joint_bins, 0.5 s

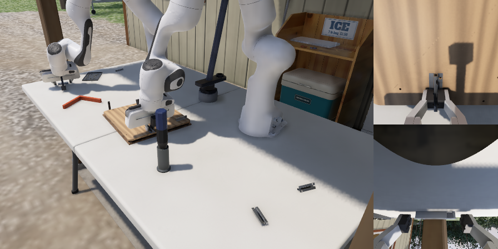R joints -14 38 -18 120 -58 27 -49, 517 -700 18, -15 -55 -82, 96 -27 0, 72. L joints 22 22 13 146 39 10 -100, 435 117 37, -3 -21 -98, -100 10 1, 5. Camera 945 966 587, -56 -67 -48, -77 64 0

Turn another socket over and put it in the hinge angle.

128 128 128 128 128 128 128 149 128 128 128 128 128 128 128 0
